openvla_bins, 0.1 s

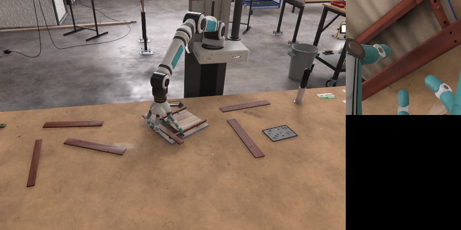R -59 54 1373, 0 83 56, -77 36 -53, 68, tips 0 -42 146, 112 -37 130, 25 34 146, -25 34 146, -113 -37 129. Base. Camera 864, 0 -83 -56

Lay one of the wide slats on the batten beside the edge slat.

127 128 128 127 128 129 110 128 128 128 128 128 128 128 128 128 128 128 128 128 128 128 128 128 128
